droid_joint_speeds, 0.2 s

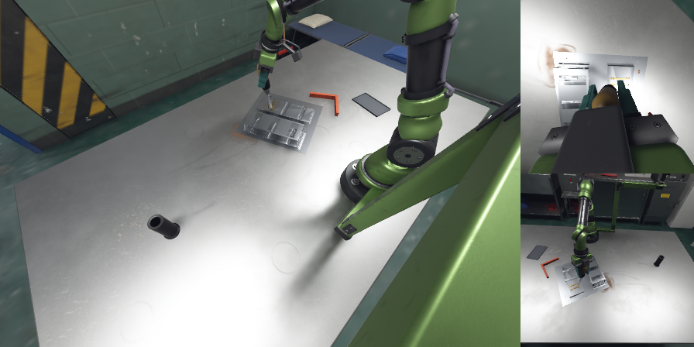R joints -14 25 -15 92 -8 56 -57, 504 24 163, 28 -1 -96, 61 -77 18, 37. Camera 31 455 531, 39 -35 -85, -66 -75 0

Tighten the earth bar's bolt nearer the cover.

[0.39, -0.09, 0.18, 0.11, 0.44, -0.06, -0.48, 0.71]
